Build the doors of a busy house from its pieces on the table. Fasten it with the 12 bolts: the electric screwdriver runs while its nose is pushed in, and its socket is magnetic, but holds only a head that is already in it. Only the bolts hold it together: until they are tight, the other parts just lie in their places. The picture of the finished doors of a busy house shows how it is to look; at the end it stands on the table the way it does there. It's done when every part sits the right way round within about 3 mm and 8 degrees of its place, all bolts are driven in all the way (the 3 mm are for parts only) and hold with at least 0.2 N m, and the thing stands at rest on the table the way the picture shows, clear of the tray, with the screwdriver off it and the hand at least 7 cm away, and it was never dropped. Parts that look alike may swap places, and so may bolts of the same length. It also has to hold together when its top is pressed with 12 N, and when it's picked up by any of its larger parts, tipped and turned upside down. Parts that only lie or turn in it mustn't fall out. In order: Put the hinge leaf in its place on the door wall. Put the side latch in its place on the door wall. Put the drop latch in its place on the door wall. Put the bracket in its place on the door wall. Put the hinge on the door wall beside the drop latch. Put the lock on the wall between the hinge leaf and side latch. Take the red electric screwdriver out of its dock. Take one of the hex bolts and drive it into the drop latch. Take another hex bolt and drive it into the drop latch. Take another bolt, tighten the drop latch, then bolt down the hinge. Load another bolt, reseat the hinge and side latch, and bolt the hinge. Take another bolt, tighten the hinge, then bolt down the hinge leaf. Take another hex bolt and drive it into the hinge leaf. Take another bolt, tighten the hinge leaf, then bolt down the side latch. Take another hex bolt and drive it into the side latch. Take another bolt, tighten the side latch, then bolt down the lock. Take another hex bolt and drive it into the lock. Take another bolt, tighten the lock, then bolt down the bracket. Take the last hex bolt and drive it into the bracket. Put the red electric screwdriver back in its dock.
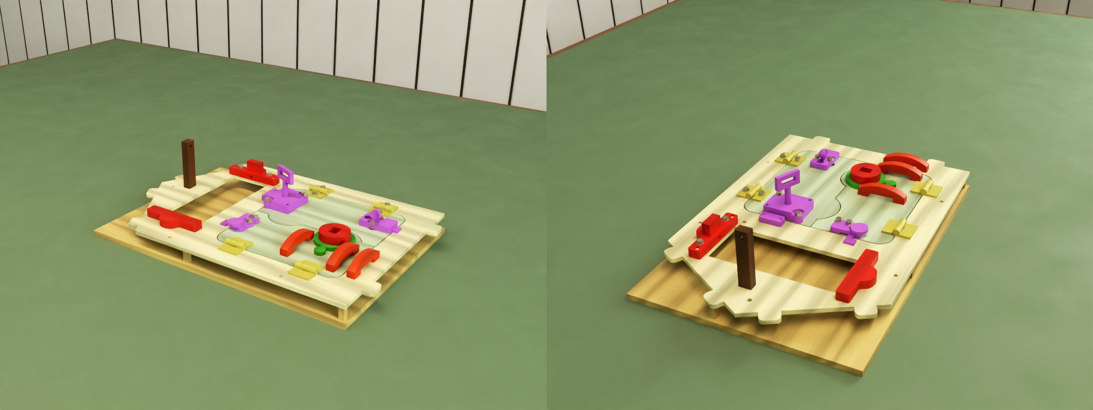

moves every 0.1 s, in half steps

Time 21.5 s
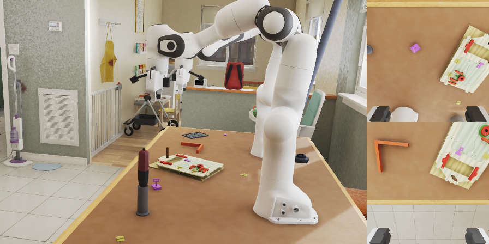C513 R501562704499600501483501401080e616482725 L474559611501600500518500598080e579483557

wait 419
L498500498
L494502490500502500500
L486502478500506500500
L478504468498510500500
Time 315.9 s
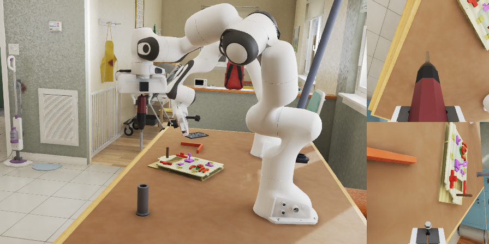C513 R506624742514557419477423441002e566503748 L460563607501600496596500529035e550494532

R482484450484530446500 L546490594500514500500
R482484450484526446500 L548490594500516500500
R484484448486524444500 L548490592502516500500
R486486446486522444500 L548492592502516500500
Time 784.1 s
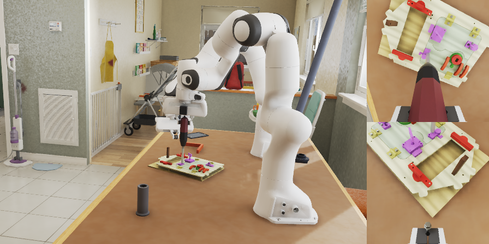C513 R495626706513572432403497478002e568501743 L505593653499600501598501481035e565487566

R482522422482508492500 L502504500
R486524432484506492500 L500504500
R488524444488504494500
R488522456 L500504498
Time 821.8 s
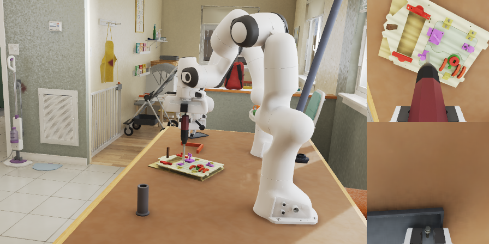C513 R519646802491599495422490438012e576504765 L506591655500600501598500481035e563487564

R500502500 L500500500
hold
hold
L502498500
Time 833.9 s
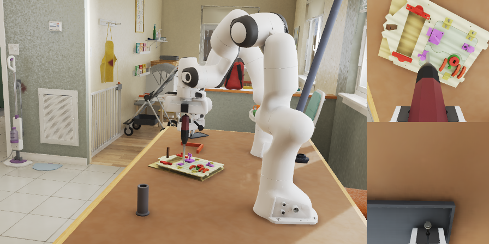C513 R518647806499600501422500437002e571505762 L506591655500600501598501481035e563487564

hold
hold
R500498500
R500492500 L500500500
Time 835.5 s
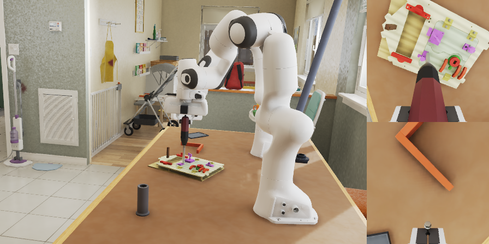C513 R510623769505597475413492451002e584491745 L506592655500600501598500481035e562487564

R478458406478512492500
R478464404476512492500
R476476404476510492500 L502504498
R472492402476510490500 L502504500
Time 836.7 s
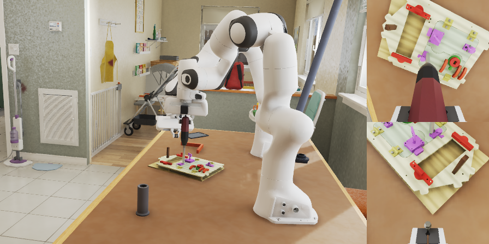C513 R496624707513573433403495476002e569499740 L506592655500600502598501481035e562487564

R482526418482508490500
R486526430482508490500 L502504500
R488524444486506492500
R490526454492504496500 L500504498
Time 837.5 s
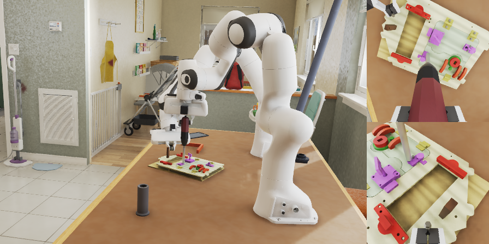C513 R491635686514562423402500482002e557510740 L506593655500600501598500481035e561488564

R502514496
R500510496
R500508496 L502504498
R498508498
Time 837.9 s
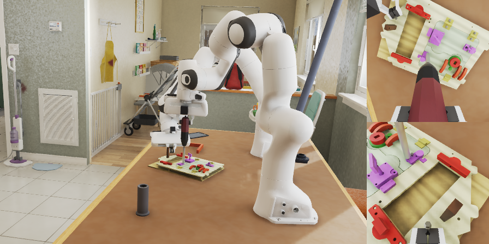C513 R492637685514562423402500482002e556512740 L506593655500600501598501481035e561488564

R498508500
R500506500
R500506500
R500508502
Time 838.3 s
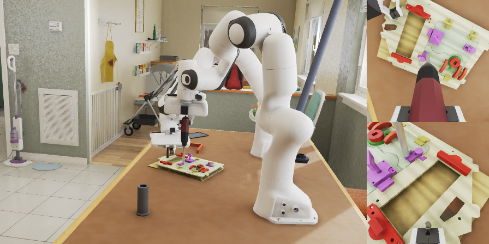C513 R491638685514562423402500482002e555513740 L506593655500600501598501481035e561487564

R500508502 L500506498
hold
R502504500
hold
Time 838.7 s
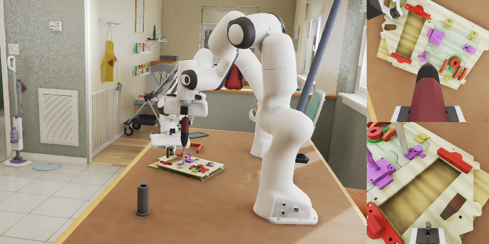C513 R491639685514562423402500482002e554514740 L506593655500600501598500481035e560488564

hold
R498500500
R498502500
R502502500
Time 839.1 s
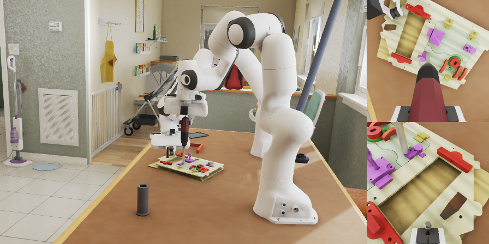C513 R491640685514563423402500482002e554514740 L506593655500600501598500481035e560488564

R502502498
R502502500 L500506498
R502504500
hold
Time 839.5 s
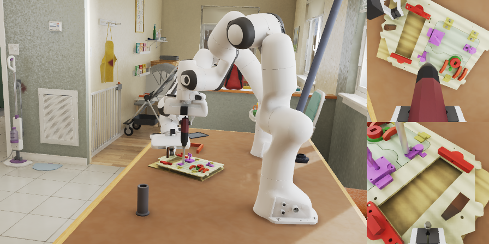C513 R492640685514563423402500482002e554514740 L506593655500600501598500481035e560488564

R500506500
hold
L502506498
hold
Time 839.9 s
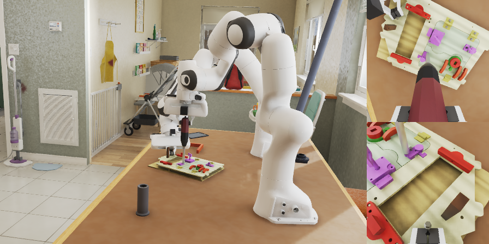C513 R492640685514562423402500482002e554514740 L506593655500600501598500481035e560488564

L502504498
hold
hold
hold
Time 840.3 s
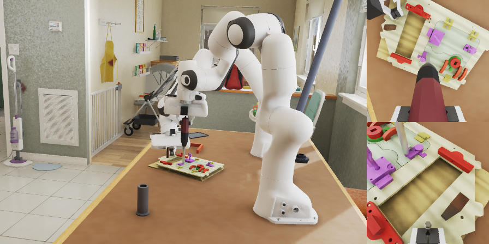C513 R492640685514562423402500482002e554514740 L506594655500600501598501481035e560488564

L500506498
hold
hold
hold
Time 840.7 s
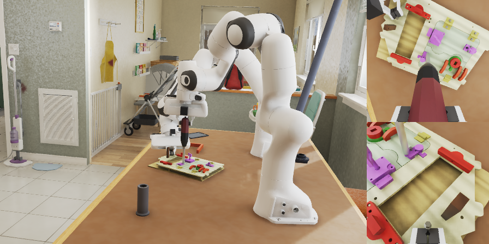C513 R492640685514562423402500482002e554514740 L506594655500600501598500481035e560488564

hold
hold
hold
hold
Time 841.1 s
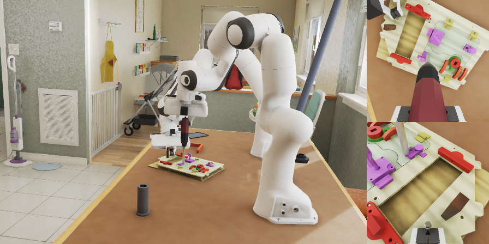C513 R492640685514562423402500482002e554514740 L506594655500600501598500481035e560488564

hold
hold
hold
hold
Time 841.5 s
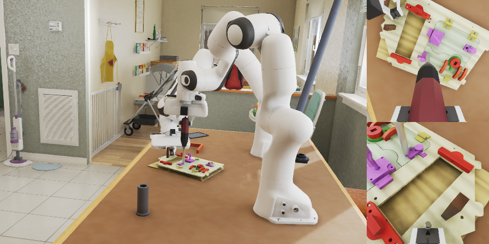C513 R492640685514562423402500482002e554514740 L506594655500600501598500481035e560488564

L502500496
L502496496
L502494496
L500492498
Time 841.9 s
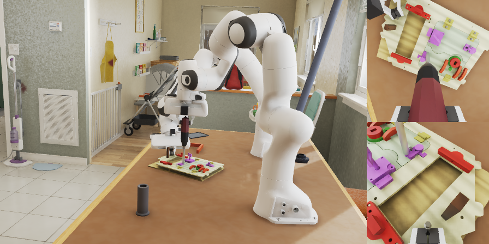C513 R492640685514562423402500482002e554514740 L506593655500600502598501481035e561487564

L500484500
L498480500
L494484496
L490492492
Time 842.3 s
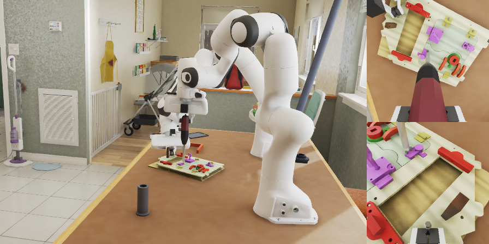C513 R492640685514562423402500482002e554514740 L506591654500600500598500481035e563487564

L492498492
L496502496
L500504500
L500504500
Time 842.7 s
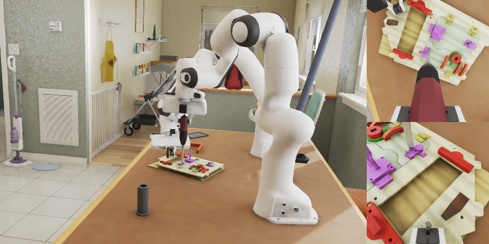C513 R492640685514562423402500482002e554514740 L504591653500600500598500481035e563487564

L500504500
hold
L500502500
L500504498
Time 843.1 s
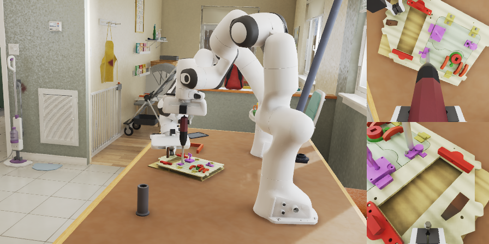C513 R492640685514562423402500482002e554514740 L504592653500600500598500481035e562487564

L500506498
L500506498
L500506498
hold
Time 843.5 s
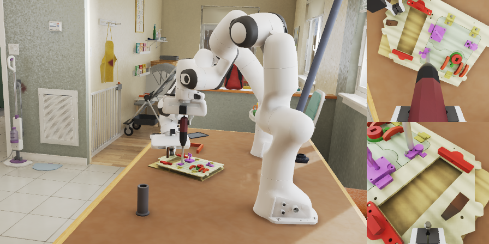C513 R492640685514562423402500482002e554514740 L504592653500600501598500481035e562487564

hold
L502504496
hold
hold
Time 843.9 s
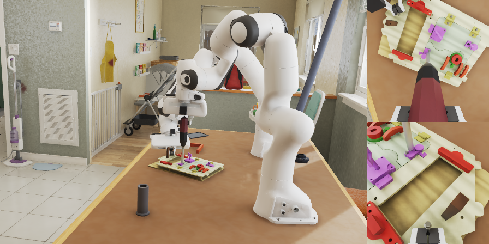C513 R492640685514562423402500482002e554514740 L505593653500600501598501481035e563487564

L502502500
L500502500
hold
L500504498
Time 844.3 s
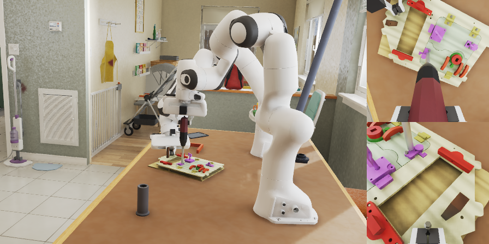C513 R492640685514562423402500482002e554514740 L504593653500600501598501481035e562487564

hold
L502504498
hold
hold
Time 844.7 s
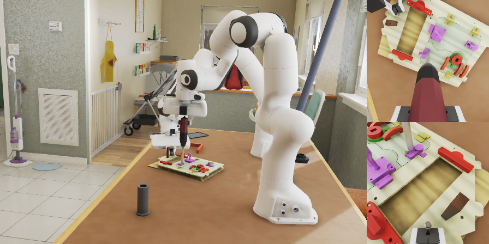C513 R492640685514562423402500482002e554514740 L505593653499600501598501481035e562487564

L502504498
hold
L500506498
hold
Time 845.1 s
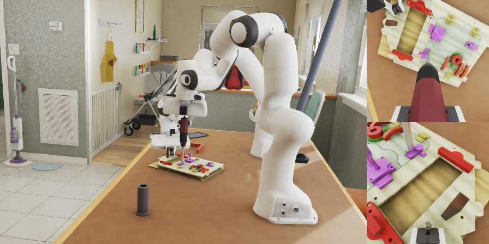C513 R492640685514562423402500482002e554514740 L505593653499600501598501481035e562487564

hold
hold
L502506498
hold
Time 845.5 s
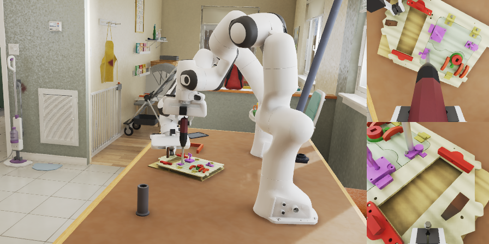C513 R492640685514562423402500482002e554514740 L505593653500600501598501482035e562487564

L500504498
hold
hold
hold
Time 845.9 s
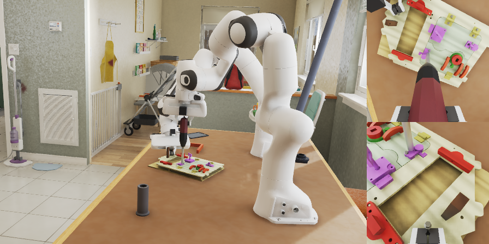C513 R492640685514562423402500482002e554514740 L504593653500600501598500481035e561487564

hold
L502506498
hold
L502504496
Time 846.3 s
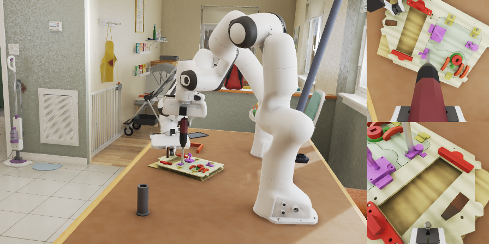C513 R492640685514562423402500482002e554514740 L504594653500600501598501482035e561487564

L502502498
hold
hold
hold
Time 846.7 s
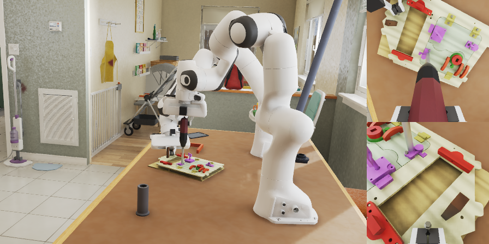C513 R492640685514562423402500482002e554514740 L505593653499600501598501481035e562487564

hold
hold
L502506498
hold
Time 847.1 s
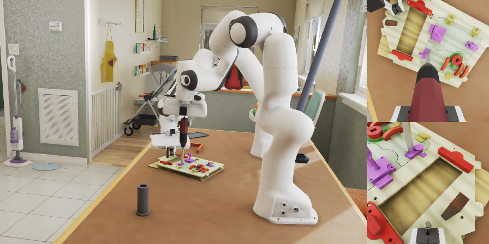C513 R492640685514562423402500482002e554514740 L505594653499600501598501482035e562487564

L502504498
hold
hold
hold
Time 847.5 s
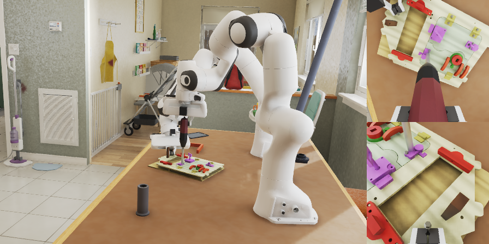C513 R492640685514562423402500482002e554514740 L505594653499600501598501482035e562487564

hold
hold
hold
hold
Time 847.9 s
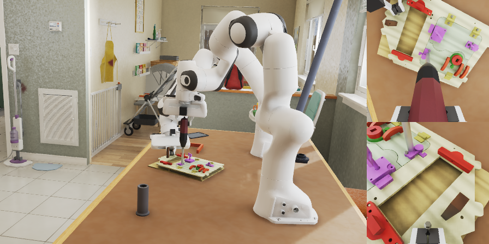C513 R492640685514562423402500482002e554514740 L505594653499600501598501482035e562487564

hold
L500500500
L500494500
L500492500
L500490500
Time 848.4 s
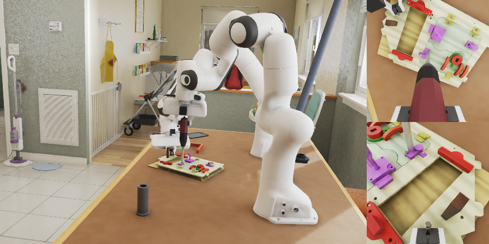C513 R492640685514562423402500482002e554514740 L505593653499600501598501481035e562487564

L498484500
L500482502
L500490502
hold
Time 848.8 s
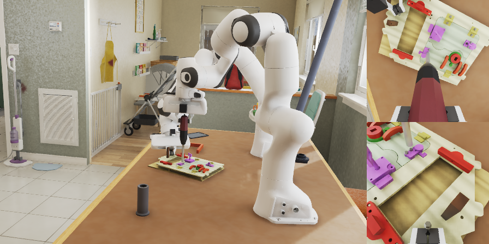C513 R492640685514562423402500482002e554514740 L505591653500600500598500481035e564487564

hold
hold
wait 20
L500494500
R500500502 L500484500
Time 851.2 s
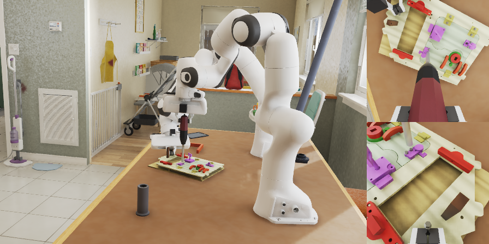C513 R492640685514562423402500482002e554514740 L505590653500600500598500481035e564487564

R500492502 L500474500
R500482504 L500470500
R500474508 L498472498
R500466520 L498478500
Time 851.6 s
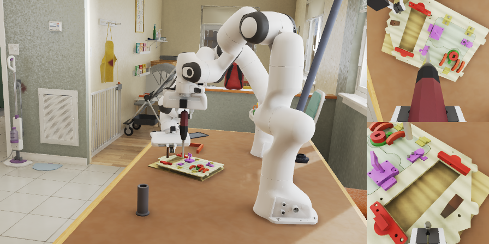C513 R492637686514562423402500482002e556512740 L505585653500600501598500481035e571485567

R500458528498500500500 L498482502
R504454534482500496500 L496480512
R512456536464498492500 L494476526
R514458538456500492500 L494470542
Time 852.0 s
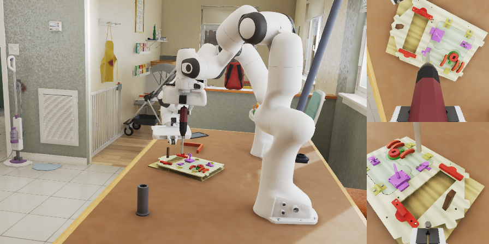C513 R493627693516549414402500482002e560508745 L504580657500600500598500481035e570485566

R514460532456500492500 L492462556
R514466528460500492500 L488454570
R512472526466500494500 L486448578
R510478522472500496500 L488446584
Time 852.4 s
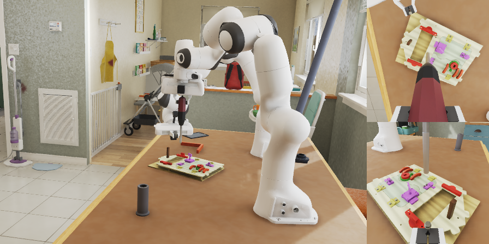C513 R496619699517525405402500482002e560511754 L501570672500600500598500482035e554491566

R508482516478498496500 L492446588
R506486512482498496500 L494454584
R502488512486500498500 L496460576
R502492510490500498500 L496468564
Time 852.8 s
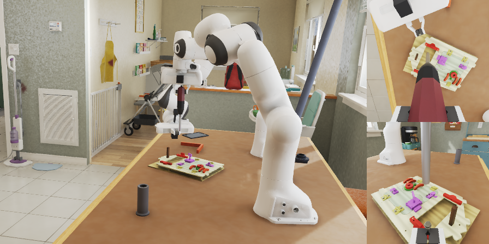C513 R497616702518513403402500482002e560514759 L500561689500600500598500481035e544499576

R502496506492500498500 L494476554
R500498502 L492484548
L494490542
R500498500 L494496534
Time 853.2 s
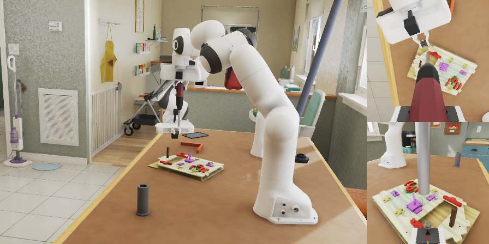C513 R497616702518510402402500482002e560515760 L498559698500600500598500481035e540506586

L494500528
L496500520
L498498514
hold
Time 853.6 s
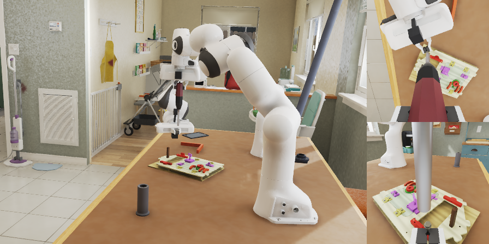C513 R497616702518510402402500481002e560515760 L498559703500600500598500481035e539510590

hold
L500498500
hold
hold
hold
hold
L500498500
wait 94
L500498500
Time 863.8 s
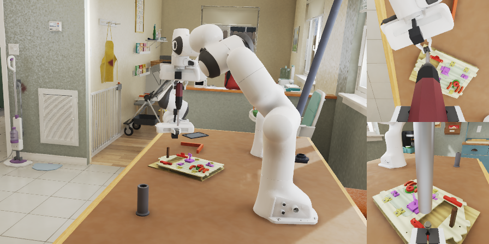C513 R497616702518510402402500481002e560515760 L497559703500600500598500481035e539510590

L500506498
L498512498
L498514498
L498510498
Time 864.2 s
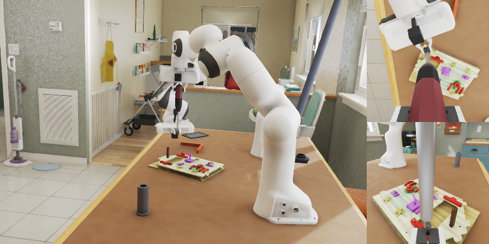C513 R497616702518510402402500482002e560515760 L497562703500600500598500481035e539510590

L498508498
L498506498
L500504500
L500502500
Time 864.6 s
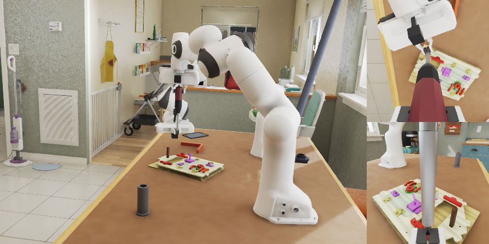C513 R497616702518510402402500482002e560515760 L497564702500600500598500481035e539510590

L500502500
hold
L500502500
L500502498
